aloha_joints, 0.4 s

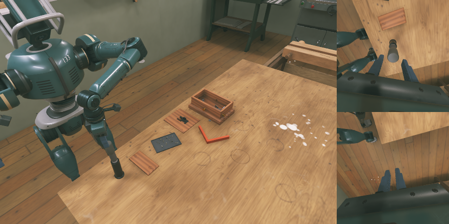R joints 138 70 -120 115 -70 98 -48, 371 -331 376, 1 0 -100, 100 0 1, 15. L joints 106 11 -106 93 -76 79 -41, 431 -6 257, 2 4 -100, 87 -49 -1, 50. Torso joints 434. Base. Camera 1057 -239 905, -55 53 -65, 72 69 -5
[1.850, 0.186, -1.849, 1.620, -1.330, 1.383, -0.711, 0.45, 2.413, 1.226, -2.089, 2.007, -1.213, 1.717, -0.831, 0.13, 0.434, 0.000, 0.000, 0.000]

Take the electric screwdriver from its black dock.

[1.779, 0.179, -1.899, 1.619, -1.401, 1.320, -0.697, 0.45, 2.413, 1.226, -2.089, 2.007, -1.213, 1.717, -0.831, 0.13, 0.434, 0.000, 0.000, 0.000]
